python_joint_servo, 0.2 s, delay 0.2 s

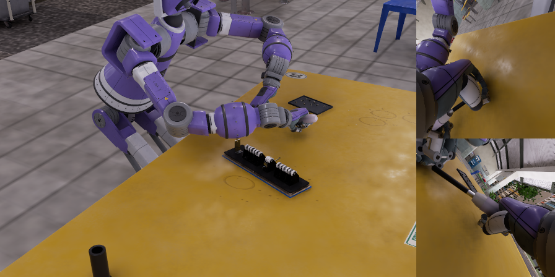R joints 88 23 -56 72 -82 43 106, 640 41 16, 38 38 -84, 0 91 41, 0, tips 35 65 102, 20 41 65, 5 40 64, -10 38 58. L joints 109 50 -91 112 98 -46 -63, 463 58 -2, 28 -10 -95, 34 94 0, 0, tips 18 -40 106, 19 -53 107, 7 -45 63, -10 -43 56. Torso joints 294. Base. Camera 1275 -1522 905, -49 73 -48, 84 54 -3
right.servo_j([1.542, 0.394, -0.981, 1.260, -1.423, 0.749, 1.850])
right.gripper.move(0.000)
right.move_thumb(0.035, 0.065, 0.102)
right.move_index(0.020, 0.041, 0.065)
right.move_middle(0.005, 0.040, 0.064)
right.move_ring(-0.010, 0.038, 0.058)
left.servo_j([1.900, 0.867, -1.591, 1.947, 1.708, -0.809, -1.104])
left.gripper.move(0.000)
left.move_thumb(0.018, -0.040, 0.106)
left.move_index(0.019, -0.053, 0.107)
left.move_middle(0.007, -0.045, 0.063)
left.move_ring(-0.010, -0.043, 0.056)
torso.move(0.294)
base.move(0.000, 0.000, 0.000)

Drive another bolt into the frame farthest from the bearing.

right.servo_j([1.529, 0.402, -0.985, 1.275, -1.428, 0.740, 1.855])
right.move_thumb(0.034, 0.065, 0.101)
right.move_index(0.021, 0.047, 0.058)
right.move_middle(0.005, 0.048, 0.059)
right.move_ring(-0.010, 0.041, 0.056)
left.servo_j([1.897, 0.865, -1.594, 1.944, 1.703, -0.807, -1.104])
left.move_thumb(0.019, -0.043, 0.105)
left.move_index(0.020, -0.048, 0.105)
left.move_ring(-0.010, -0.042, 0.056)
